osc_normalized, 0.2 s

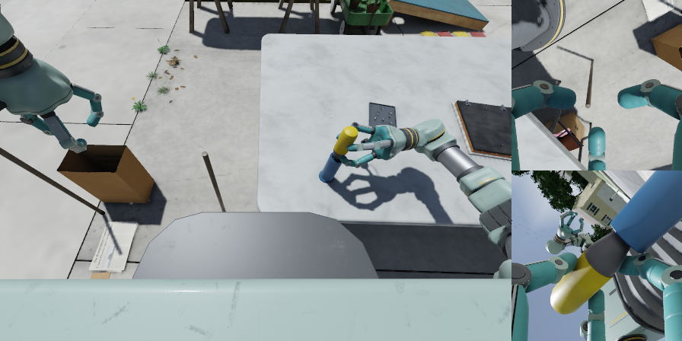R 438 -231 916, -19 98 4, -97 -18 -16, 42, tips 0 -30 146, 24 18 145, -24 13 145. L 384 346 1030, 0 0 -100, 0 100 0, 44, tips 0 30 133, 26 -15 132, -26 -15 133. Base. Head 0 59. Camera 94 0 1372, 52 0 -85, 0 -100 0

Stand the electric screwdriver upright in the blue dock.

[0.001, -0.001, -0.021, 0.000, 0.000, 0.000, 0.63, 0.000, 0.000, 0.000, 0.000, 0.000, 0.000, 0.000, 0.000, 0.000, 0.000, 0.000, 0.000, 0.000, 0.000, 0.000, 0.38, 0.000, 0.000, 0.000, 0.000, 0.000, 0.000, 0.000, 0.000, 0.000, 0.000, 0.000, 0.000, 0.000, 0.000]
